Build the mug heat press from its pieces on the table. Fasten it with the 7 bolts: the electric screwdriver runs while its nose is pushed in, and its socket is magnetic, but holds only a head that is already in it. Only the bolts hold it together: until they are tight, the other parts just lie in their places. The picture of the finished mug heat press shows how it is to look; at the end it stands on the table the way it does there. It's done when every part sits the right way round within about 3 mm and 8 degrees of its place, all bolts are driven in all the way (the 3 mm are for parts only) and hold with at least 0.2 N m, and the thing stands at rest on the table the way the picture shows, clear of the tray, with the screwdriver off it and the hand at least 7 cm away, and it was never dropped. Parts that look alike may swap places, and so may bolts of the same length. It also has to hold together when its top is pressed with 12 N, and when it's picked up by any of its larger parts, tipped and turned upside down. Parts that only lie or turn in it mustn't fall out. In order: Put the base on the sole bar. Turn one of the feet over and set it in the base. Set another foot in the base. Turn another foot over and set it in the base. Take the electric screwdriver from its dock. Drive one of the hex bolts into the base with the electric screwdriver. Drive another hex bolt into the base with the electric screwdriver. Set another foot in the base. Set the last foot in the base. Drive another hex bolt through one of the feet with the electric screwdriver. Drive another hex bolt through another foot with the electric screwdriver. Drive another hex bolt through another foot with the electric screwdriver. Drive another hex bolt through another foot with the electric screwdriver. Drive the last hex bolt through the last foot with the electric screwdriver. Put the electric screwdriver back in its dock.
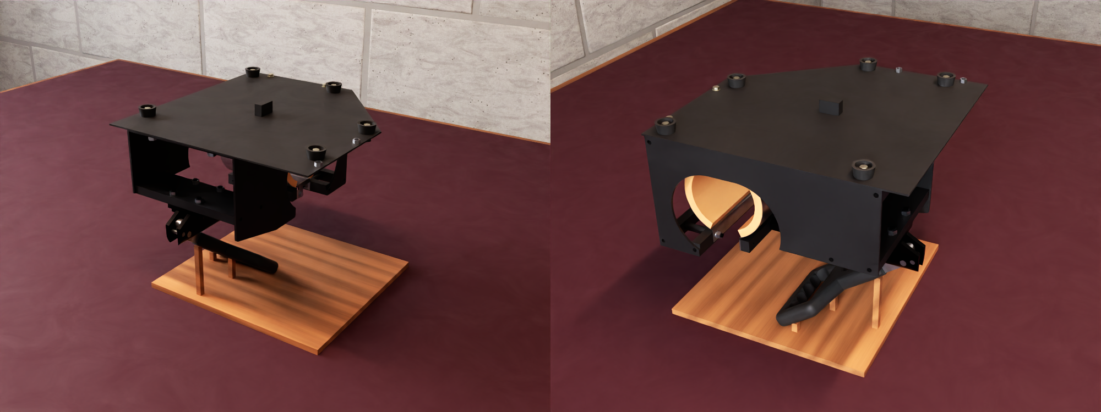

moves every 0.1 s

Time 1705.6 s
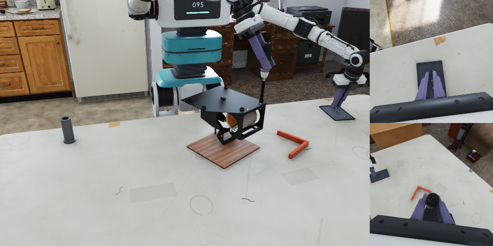C528 R573588508547583471448499414030e468529546 L678662590495595532599500514011e641581629

R500505501
R500506500
R500506499
R500506499
hold
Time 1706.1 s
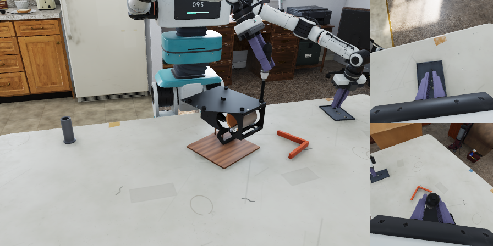C528 R573589508547583471448500414030e469529545 L678662590495595532599500514011e641581629

hold
hold
R500504499
hold
R499505499
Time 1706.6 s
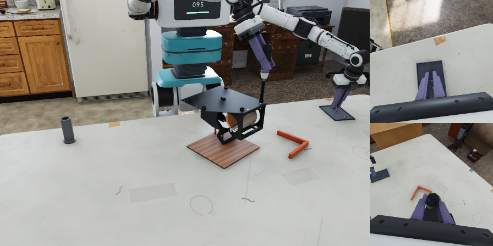C528 R573589508547584472448500414030e469529545 L678662590495595532599500514011e641581629

hold
R500505500
R500505500
R500506500
hold
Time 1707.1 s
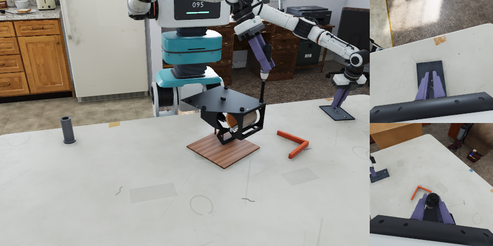C528 R573590508547583471448500414030e468529545 L678662590495595532599500514011e641581629

hold
hold
hold
hold
hold
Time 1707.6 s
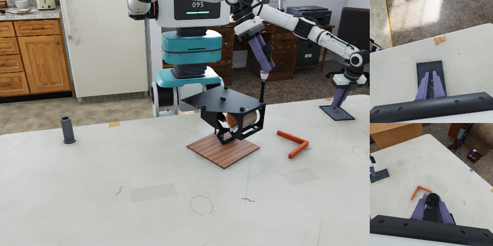C528 R573590508547583471448500414030e468529545 L678662590495595532599500514011e641581629

hold
hold
hold
R500505500
hold
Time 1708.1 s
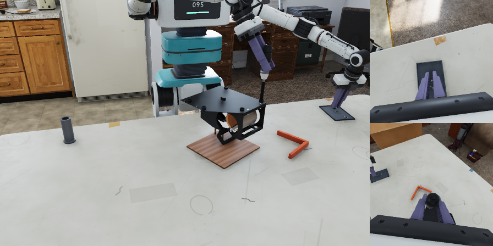C528 R573590508547583471448500414030e468529545 L678662590495595532599500514011e641581629

R500506500
hold
R500506501
hold
hold
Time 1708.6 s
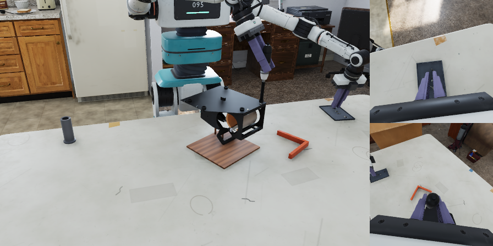C528 R573590508547583471448499414030e468529545 L678662590495595532599500514011e641581629

R500505500
hold
R500506499
hold
hold
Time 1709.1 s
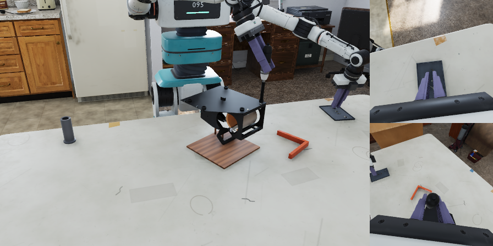C528 R573590508547584472449499414030e469530545 L678662590495595532599500514011e641581629

hold
hold
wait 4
R500505500
R500503500
R500501500
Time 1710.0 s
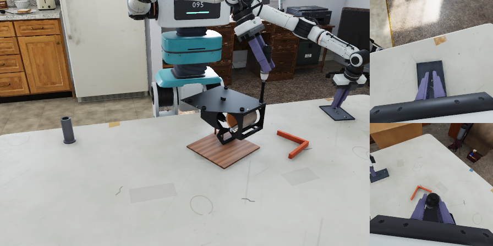C528 R573590508547584471448499414030e469530545 L678662590495595532599500514011e641581629

R500499500
R500498500
R500497500
R500494500
R500492500
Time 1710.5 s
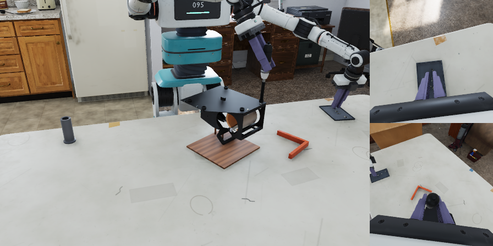C528 R573589507546584472448500414030e469529545 L678663590495595532599500514011e641581629

R500490501
R500492501
R500493500
R500493499
R500494500
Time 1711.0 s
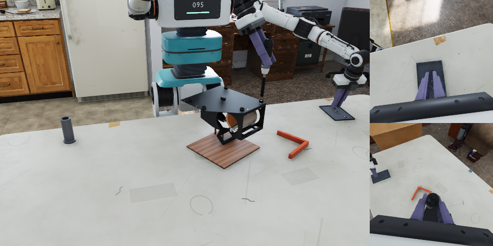C528 R573585508547584472448500414030e469528546 L678662590495595532599500514011e641581629

R500496500
hold
hold
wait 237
L500500499
L499502498
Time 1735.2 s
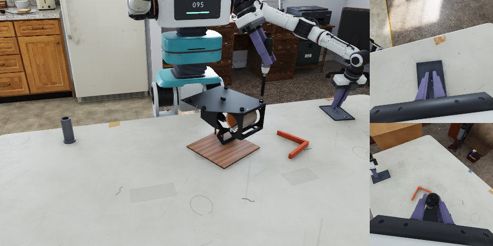C528 R573584508547584472448500414030e469528546 L678663589495595532599500514011e641581629

L499504497
L499504497
L499504497
L500505498
L500505499
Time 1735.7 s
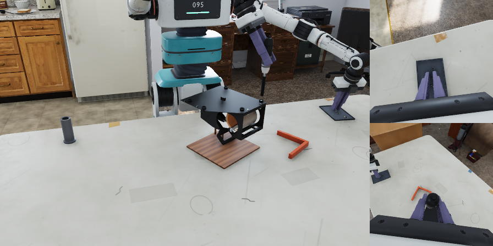C528 R573584508546584472448500414030e469528546 L678665588495595532599500514011e640582626

L500504499
hold
L500502500
L500502500500500500489
hold
